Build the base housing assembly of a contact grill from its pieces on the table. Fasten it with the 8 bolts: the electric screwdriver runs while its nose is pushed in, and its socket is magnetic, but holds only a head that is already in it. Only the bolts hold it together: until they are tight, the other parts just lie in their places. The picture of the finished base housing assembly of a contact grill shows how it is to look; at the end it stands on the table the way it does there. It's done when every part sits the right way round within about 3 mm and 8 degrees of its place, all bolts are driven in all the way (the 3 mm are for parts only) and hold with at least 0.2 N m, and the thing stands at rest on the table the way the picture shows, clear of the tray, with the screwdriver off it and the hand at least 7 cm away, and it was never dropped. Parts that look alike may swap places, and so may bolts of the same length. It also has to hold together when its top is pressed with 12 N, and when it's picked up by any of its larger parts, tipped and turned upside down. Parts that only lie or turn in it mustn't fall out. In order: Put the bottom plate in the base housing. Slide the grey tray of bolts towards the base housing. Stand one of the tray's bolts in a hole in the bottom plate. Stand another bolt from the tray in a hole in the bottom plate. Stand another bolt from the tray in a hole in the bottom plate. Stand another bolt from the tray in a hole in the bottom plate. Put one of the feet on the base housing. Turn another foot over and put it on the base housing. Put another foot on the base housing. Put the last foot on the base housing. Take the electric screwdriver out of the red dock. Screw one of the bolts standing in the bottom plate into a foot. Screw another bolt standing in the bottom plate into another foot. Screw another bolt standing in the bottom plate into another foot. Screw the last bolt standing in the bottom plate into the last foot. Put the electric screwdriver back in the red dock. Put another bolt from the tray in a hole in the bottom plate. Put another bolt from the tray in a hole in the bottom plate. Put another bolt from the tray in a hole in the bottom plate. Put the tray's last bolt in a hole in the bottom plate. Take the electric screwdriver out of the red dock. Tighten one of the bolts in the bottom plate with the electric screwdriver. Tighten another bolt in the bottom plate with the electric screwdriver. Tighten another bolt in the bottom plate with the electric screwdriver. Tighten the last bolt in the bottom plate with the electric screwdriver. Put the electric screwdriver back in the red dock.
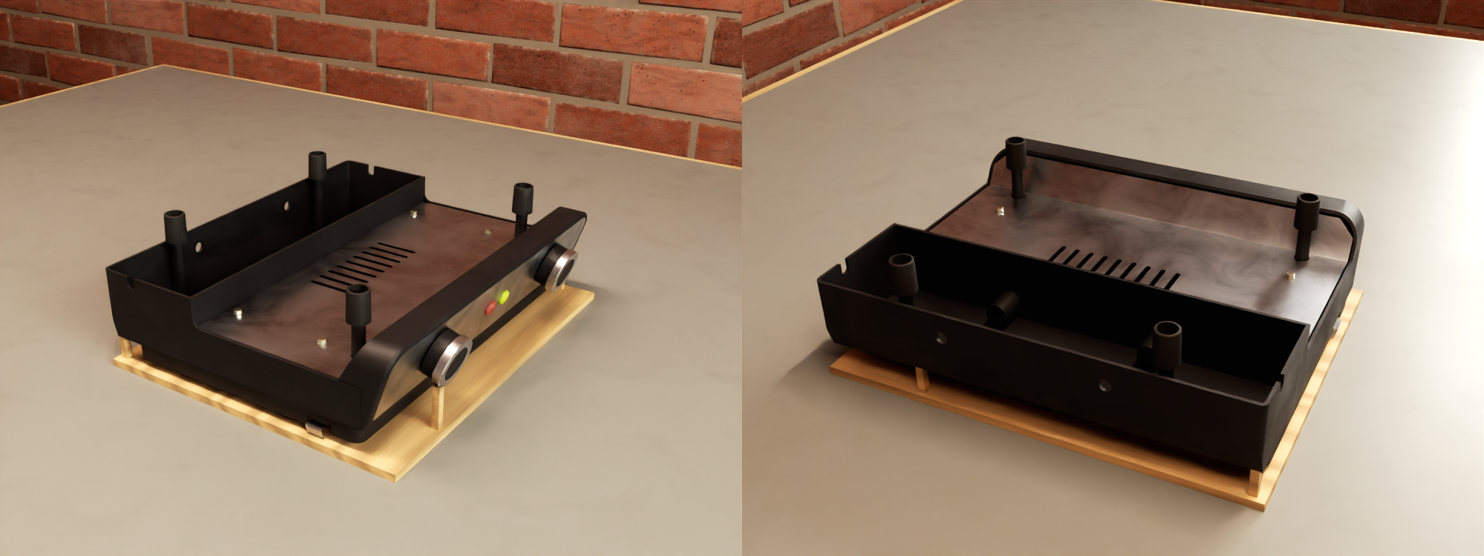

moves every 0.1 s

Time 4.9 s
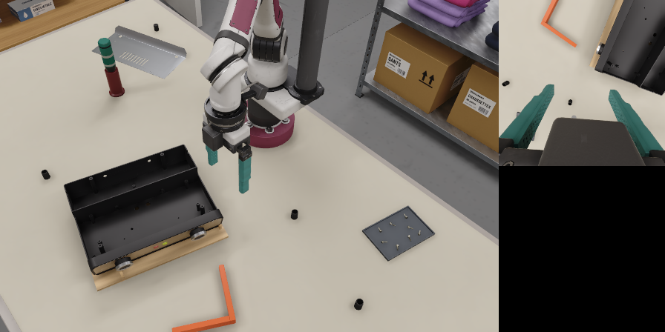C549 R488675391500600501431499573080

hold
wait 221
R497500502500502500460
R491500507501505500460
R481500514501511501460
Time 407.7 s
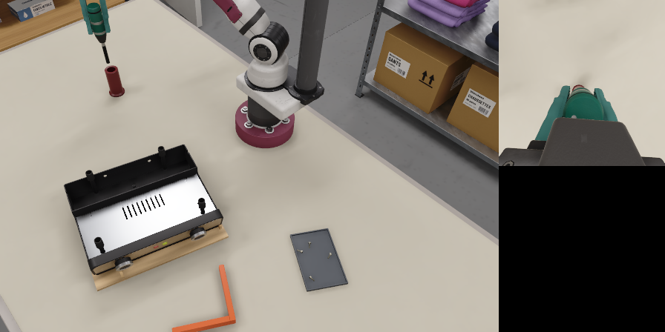C549 R397687528506595468403498477034

R499515512
R500512505
R500506502
hold
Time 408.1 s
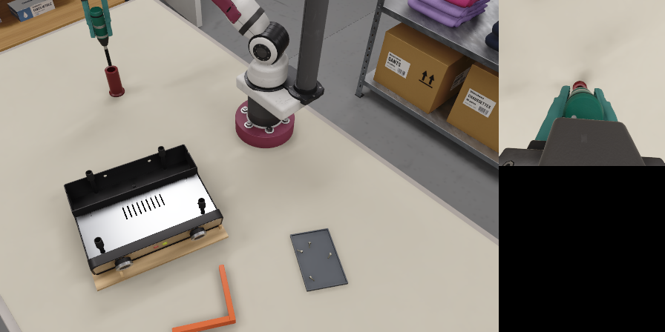C549 R397691530505595468403498477034

hold
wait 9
R500503500
R500512500
R499521500
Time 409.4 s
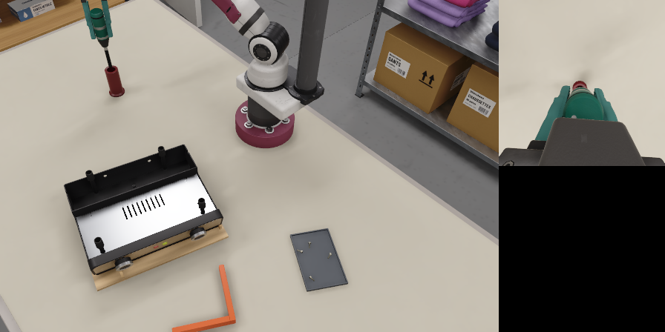C549 R397692530505595468403498477034

R499529500
R500532500
R501531500
R501528500
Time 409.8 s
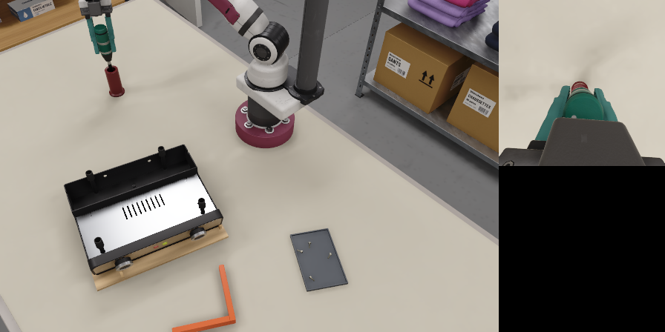C549 R396706530506595468403498477034

R500522500
R500516500
R500513500
R500510500
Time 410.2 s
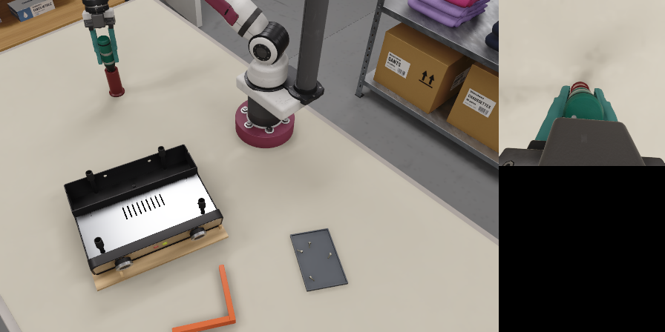C549 R397714530506595468403498477034

R500505501
R500501500
hold
hold
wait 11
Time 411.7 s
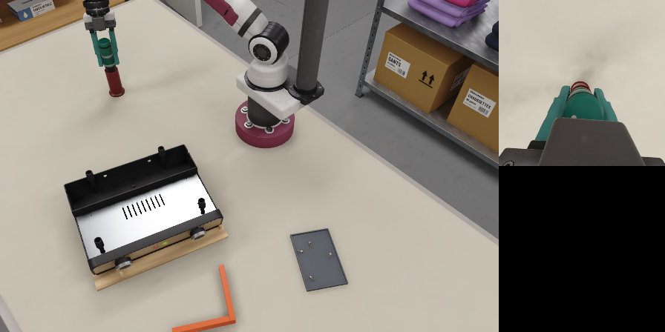C549 R396716530505595469403498477034

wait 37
R500501500499500500526
hold
R500501500500500500500
hold
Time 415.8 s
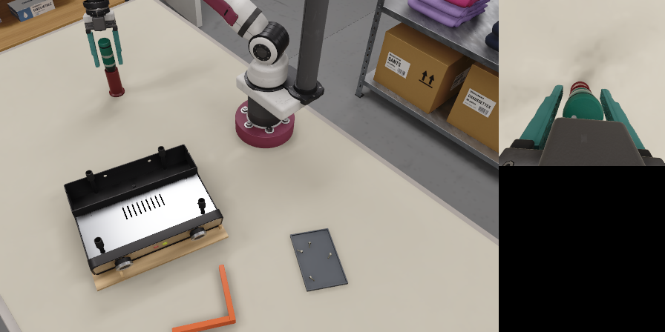C549 R396716530505595468403498477060

hold
hold
R500499500
R500493500
R500484500
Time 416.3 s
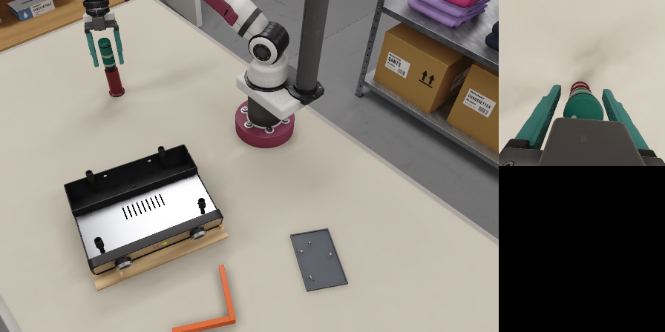C549 R396715530505595468403498477060

R500474501
R500467501
R500464500
R501463500500500500460
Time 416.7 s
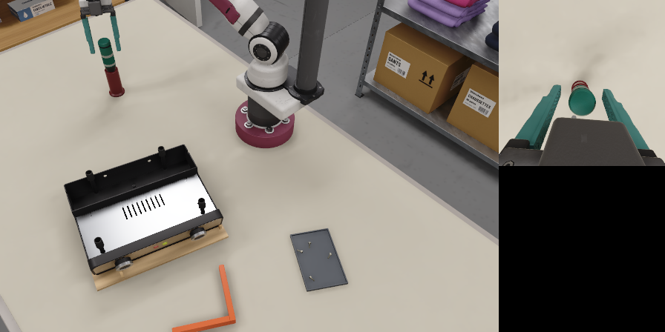C549 R396702530505595469403498477060

R502464497500499500460
R502466491499498499460
R502476476500493499472
R502489461501487500500
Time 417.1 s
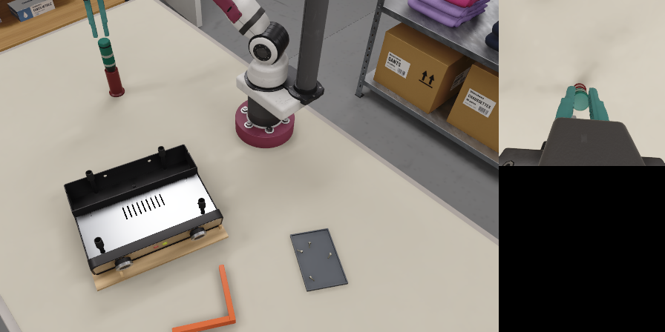C549 R397689526506595469404498473012

R502496450502483501500
R502498446501482501500
R502499446501482500500
R503501446501482500500
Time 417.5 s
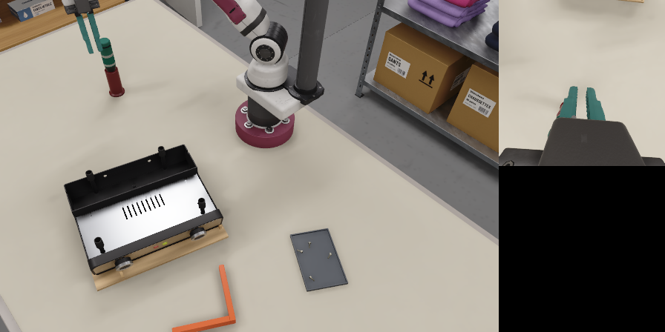C549 R398688505512596474413498451012

R505501445501482501500
R507500444501482501500
R509499446501482501500
R511499448501482502500
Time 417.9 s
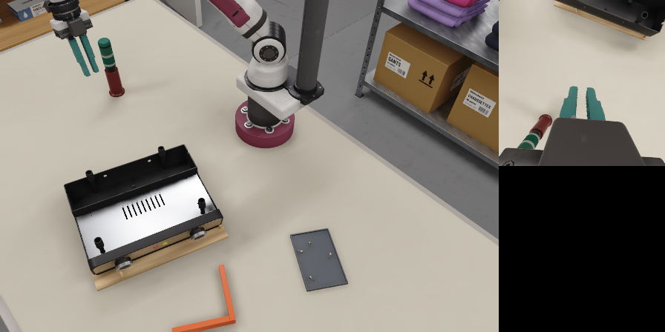C549 R400688483517597481428499430012

R513499449501481502500
R515499450500482501500
R519498449500482501500
R523498449500482502500
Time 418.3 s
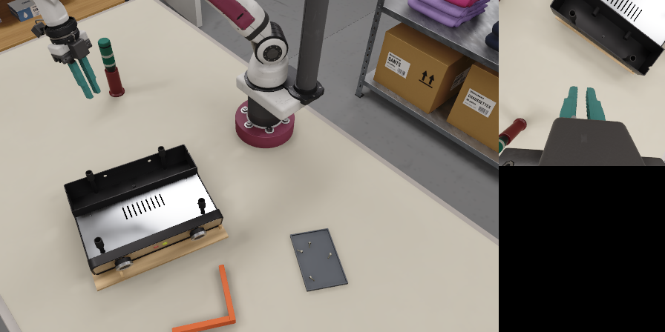C549 R407687462519597488449499414012

R525499451500482502500
R527500453500482502500
R529501454500482501500
R530501454500482501500
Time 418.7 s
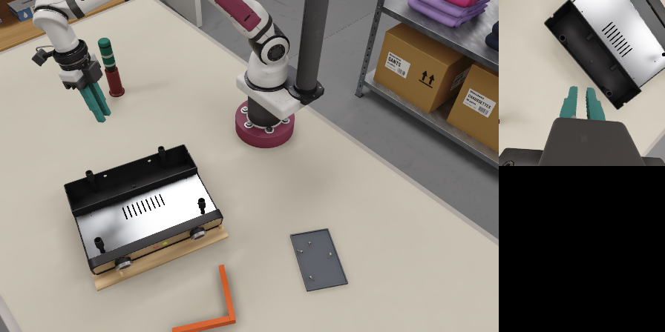C549 R417687443518598494473499404012

R532501455500482501500
R534501457499482502500
R536501460499482502500
R538501463499482502500
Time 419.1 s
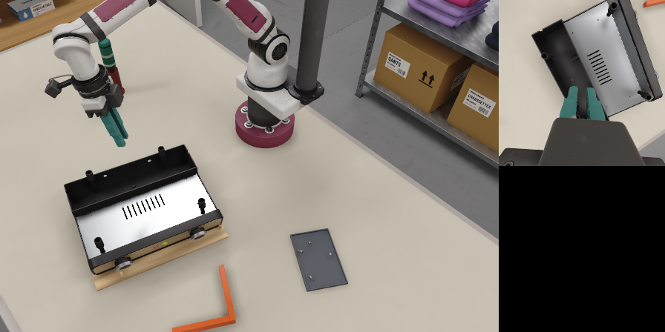C549 R431688425516599499498499400012

R539500466499482501500
R542501467499482501500
R545501469499482501500
R547501471499482501500
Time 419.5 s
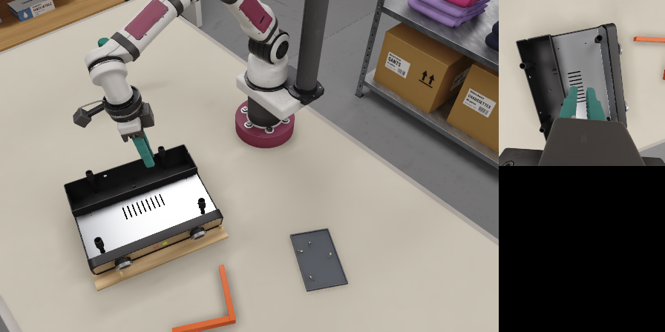C549 R448688412513599503524499403012

R547502474499482501500
R548504478499482501500
R549507481498482501500
R550510483498483501500
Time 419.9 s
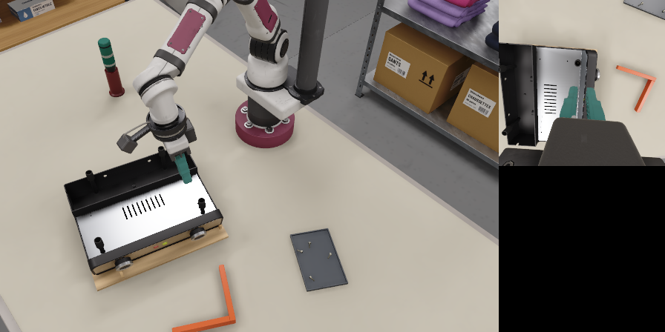C549 R467689403509599504548499412012

R551514485498482501500
R551518488498481501500
R550524491498480501500
R547528492498480500500
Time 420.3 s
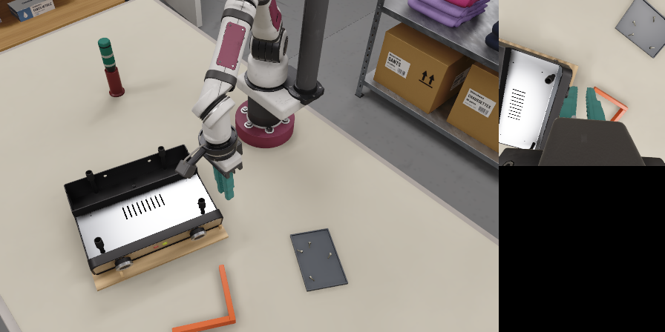C549 R488697398505600504570500428012

R545531494498481500500
R544533497498482500500
R543535500498482500500
R542536502498482500500
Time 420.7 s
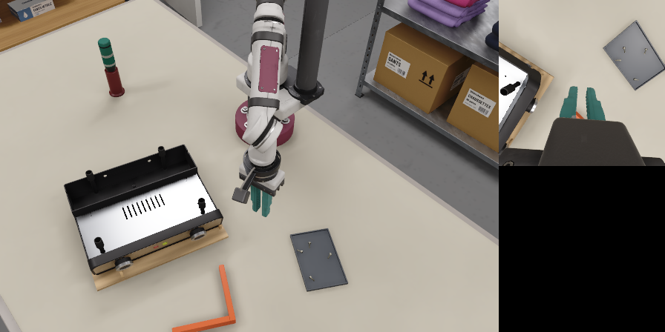C549 R505710396502600504586500449012

R542537503497482500500
R543538503497482500500
R542536502497483500500
R539534502498484499500
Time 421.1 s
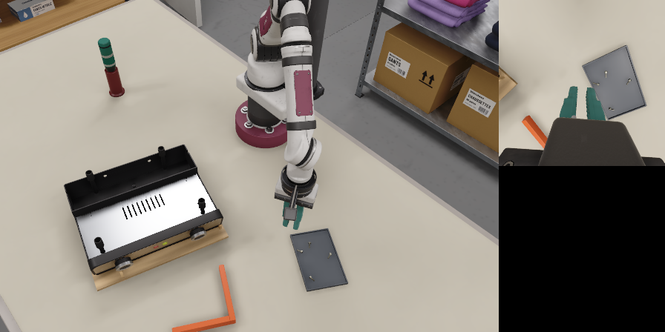C549 R522725397500600501596500473012

R532530502498486499500
R523526502498490499500
R514522501499494499500
R507519501
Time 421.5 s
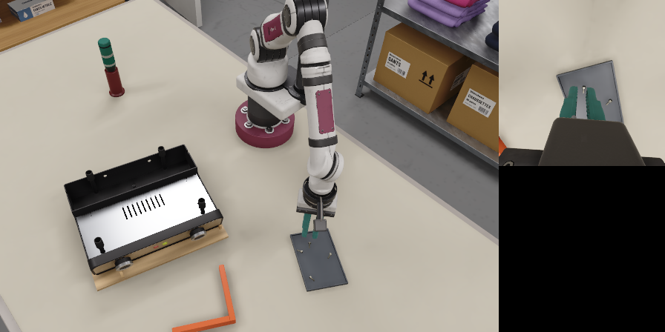C549 R532736398500600500599500488012

R503513500
hold
hold
R500500500
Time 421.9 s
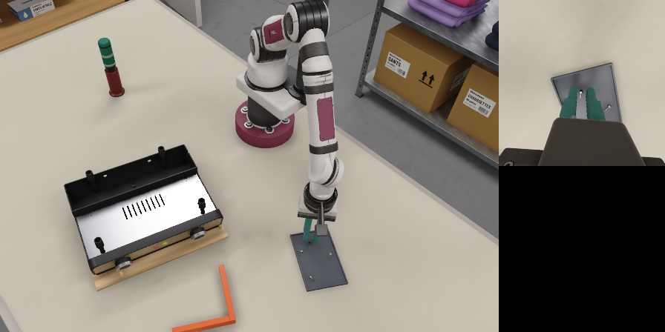C549 R533739398501600500599499488012

hold
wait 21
R500501500
R500504500
R500508500
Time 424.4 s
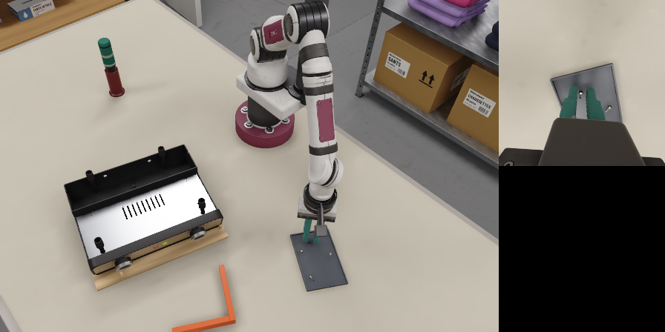C549 R533741398501600500599499488012

R500509500499499500500
R500507500
R500504500
hold
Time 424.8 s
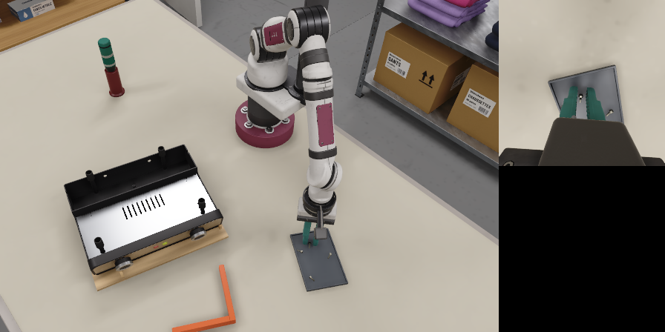C549 R533743398501600499599499489012

hold
R500500500500500500497
hold
R500500500500500500497
R500500500500500500497
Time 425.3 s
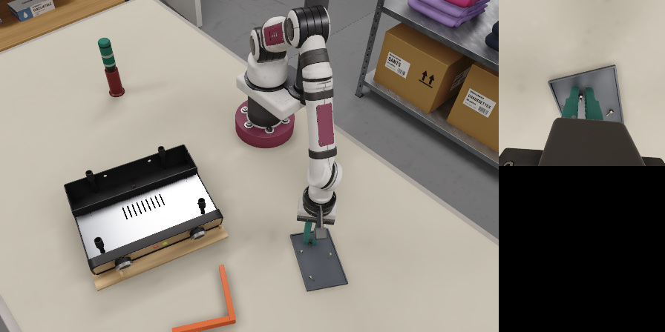C549 R533743398501600499599499489006

hold
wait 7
R500500500500502500500
R500498500500508500500
R501497500500514500500
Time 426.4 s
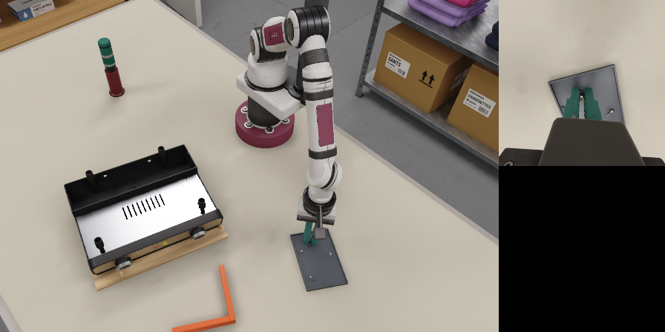C549 R533743398501600499599499485006

R501498499500520500500
R501500499500522500500
R501502500500519500500
R501502500500513500500
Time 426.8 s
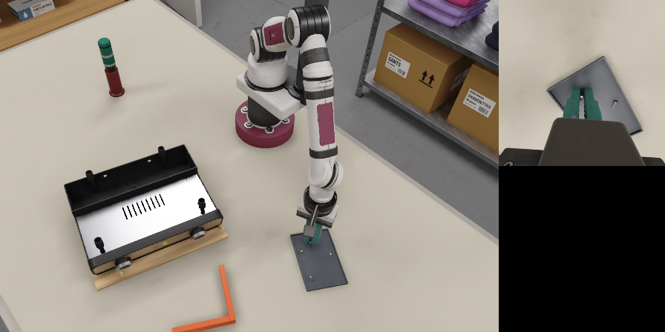C549 R534743398501600498591499458006

hold
hold
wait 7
R500500500500500500506
hold
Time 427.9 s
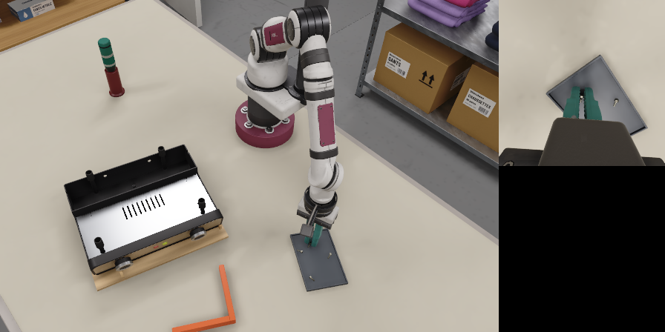C549 R534743398500600499589499453006

hold
hold
hold
R499499499496500503500
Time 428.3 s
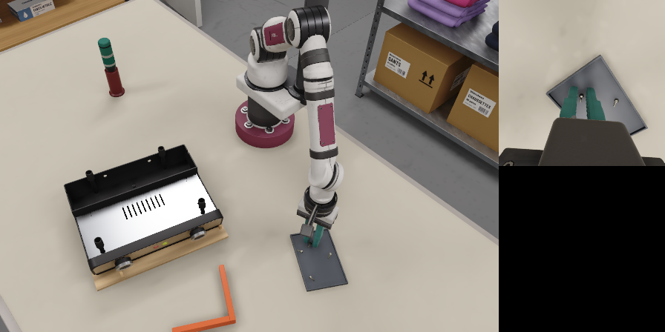C549 R534743398500600499589499453012

R497497497490500506500
R496495497485501509500
R497493497482500511500
R498492497480500511500
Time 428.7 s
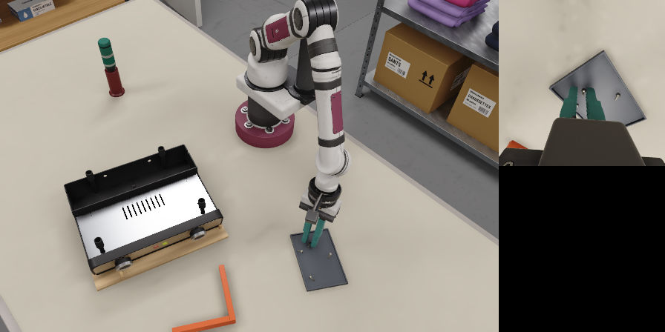C549 R533741397489597480588500453012

R499492497481500511500
R500493498481500511500
R499492497479500512500
R499491497476500513500
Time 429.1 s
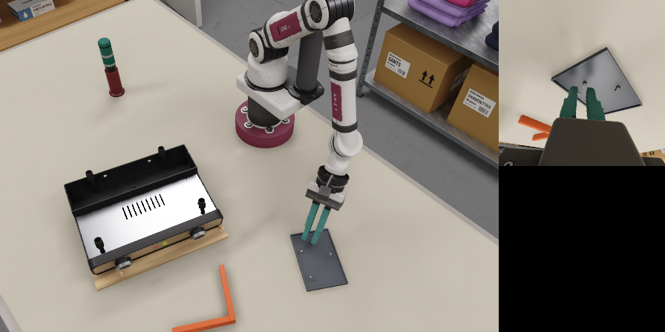C549 R532739397474585455588502453012

R500491497475500513500
R501493498476500513500
R502496499479500511500
R501500500484500509500
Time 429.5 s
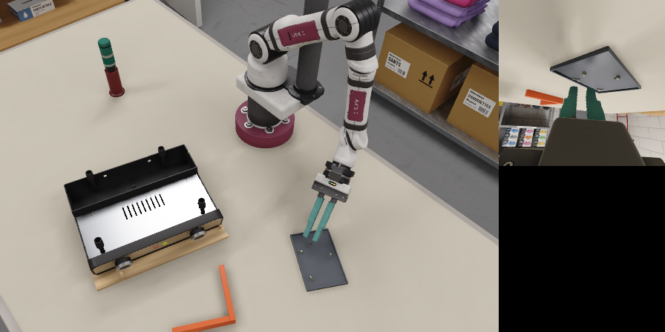C549 R533736397462561431588502453012

R501507501491500505500
R500511500
R500508500
hold
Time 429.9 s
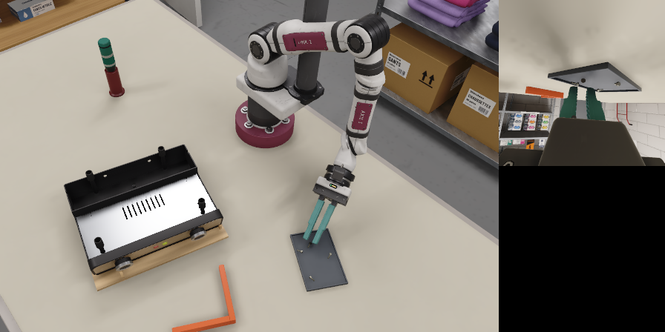C549 R533740397459553426588502453012

hold
hold
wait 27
R500501500
R500504500500501500500
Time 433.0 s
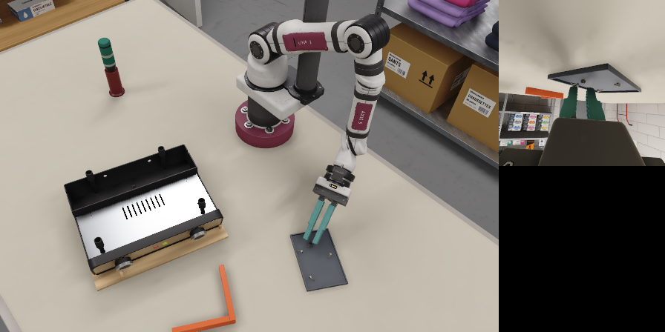C549 R533740397459554426588502453012

R500507500500503500500
R500508500500503500500
R500506500500502500500
R500503500
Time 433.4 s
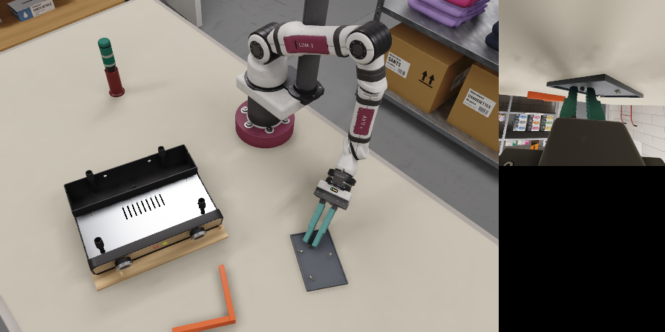C549 R534743397457553427586502450012

hold
hold
R500501500500500500488
hold
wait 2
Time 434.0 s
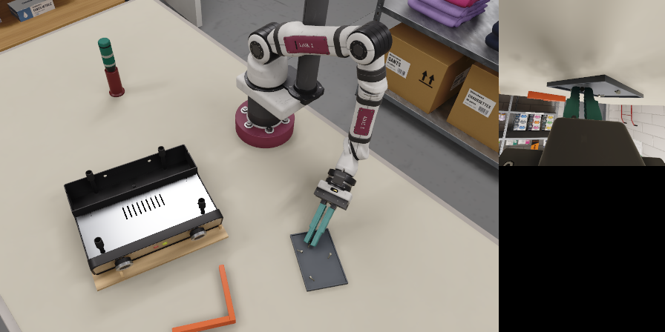C549 R534743397457553427586502450006

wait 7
R500499500501501499500
R499494501503503498500
R496487502506506496500
R488483508509510494500
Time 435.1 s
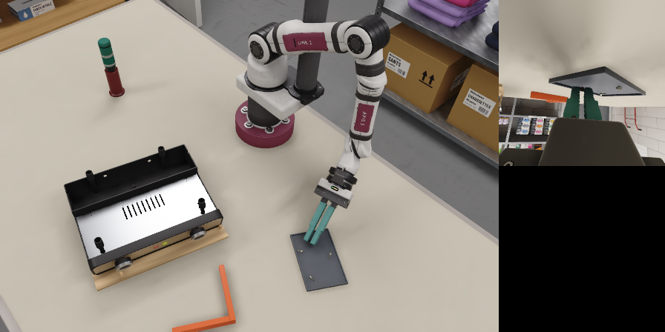C549 R533740397455557431584501446006

R479483514512513491500
R468486522514516488500
R459489528515518486500
R455491530515519485500
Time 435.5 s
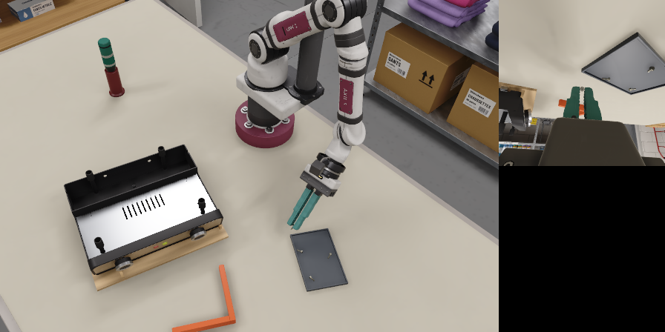C549 R521734405455576453572500430006

R454492528515520484500
R453490526513520483500
R453488523511519483500
R452487519510518483500
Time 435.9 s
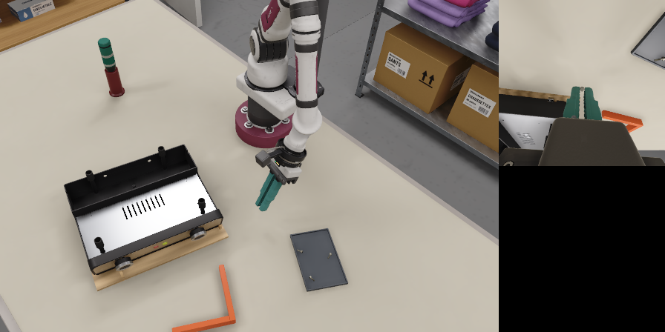C549 R503729415467592479551499414006

R452487514509518483500
R451486508508519482500
R452486503507519481500
R454486498505518480500
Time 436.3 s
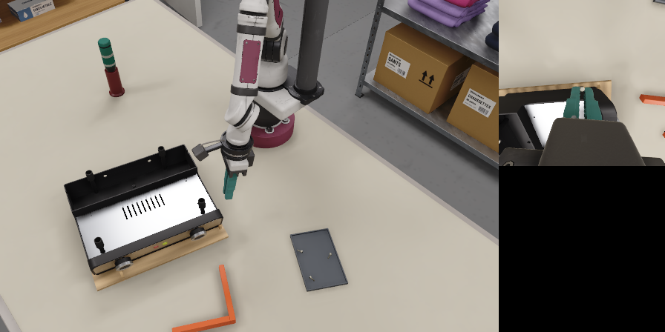C549 R483723419490599496527498404006

R458488496503516481500
R467494495502513485500
R476501496502510489500
R486509498501506494500
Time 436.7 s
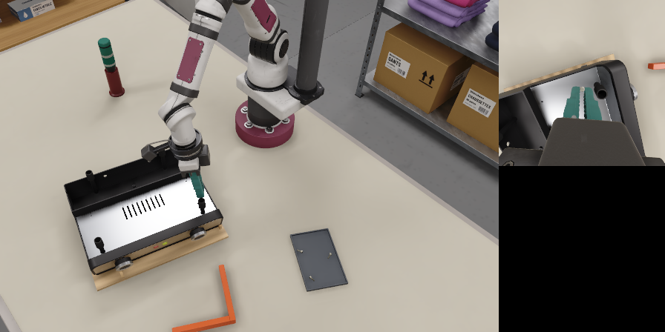C549 R469720417512599499508498400006

R492513500
R496510500
hold
R500501500
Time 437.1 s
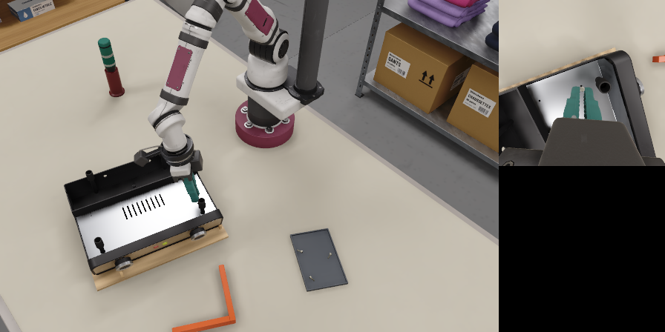C549 R467724417514599499505498400006

hold
hold
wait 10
R499503501
R499506501501500501500
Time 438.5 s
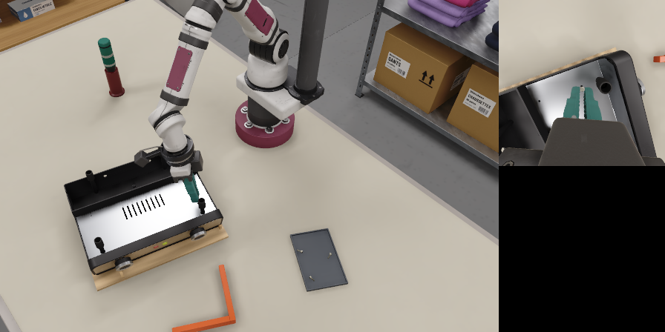C549 R467725417514599499505498400006

R499508501501500502500
R499507500
R499505500
R500504499
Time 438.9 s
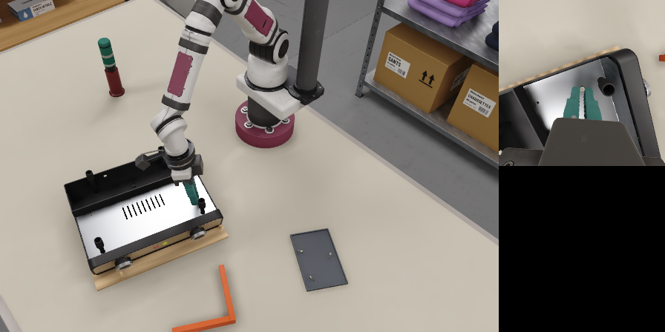C549 R466727417512599500505499400006

hold
R501502498
R501502500
hold
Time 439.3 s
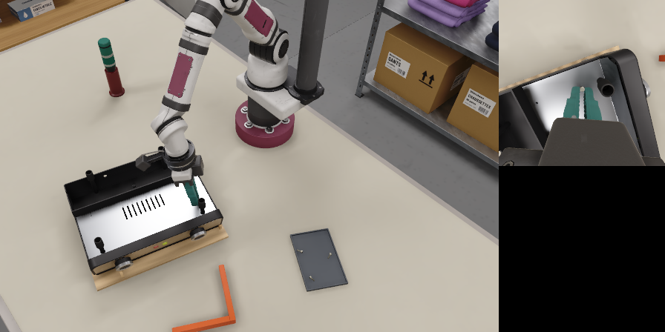C549 R466727417512599499505499400006

R502502500
hold
R502502500
R501502501
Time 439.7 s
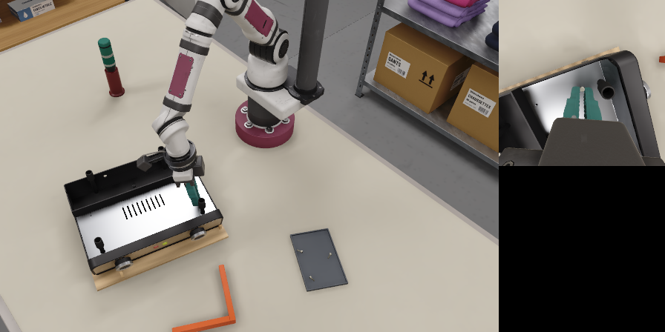C549 R467728417512599500505499400006

R501501500500500498500
R501501498500500495500
R500501499500500492500
R500502500500501489500
